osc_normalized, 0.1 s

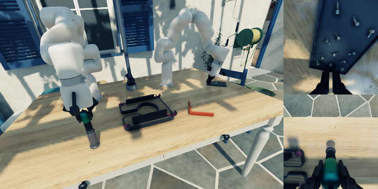R 573 -315 181, 0 0 -100, 0 -100 0, 36. L 217 667 31, -11 -25 -96, 92 -39 0, 7. Camera 1072 -184 487, -86 22 -46, 29 95 -8

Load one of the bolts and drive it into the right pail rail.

[0.000, 0.000, 0.019, 0.000, 0.000, 0.000, 1.00, 0.000, 0.000, 0.000, 0.000, 0.000, 0.000, 0.96]
